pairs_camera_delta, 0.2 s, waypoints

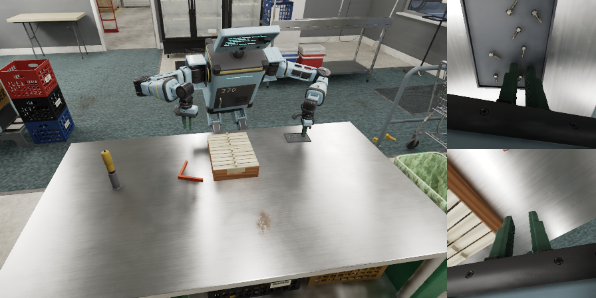R -193 -122 1407, -1 81 59, -97 -15 18, 22. L 506 -93 1643, 0 80 60, 10 -59 80, 11. Base. Camera 1681, 0 -80 -60

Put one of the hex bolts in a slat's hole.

R: position x=+0 y=+0 z=+0 | L: position x=+0 y=+0 z=+0 rotation rx=+0.0 ry=-0.1 rz=+0.0 grip=-11 | base forward=+0 left=+0 turn_left=+0.0
